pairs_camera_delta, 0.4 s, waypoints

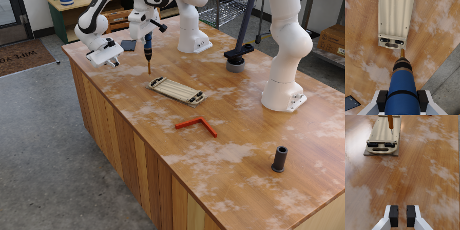R -298 -265 1728, 70 71 -9, -58 50 -64, 10. L -119 -353 1544, 5 81 59, -48 53 -70, 36. Camera 917, -2 -80 -60

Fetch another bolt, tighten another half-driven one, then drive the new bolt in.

R: position x=-47 y=-48 z=+73 rotation rx=+8.8 ry=-25.8 rz=+3.3 | L: position x=+20 y=+17 z=+23 rotation rx=-0.1 ry=-1.1 rz=-1.0 grip=-36
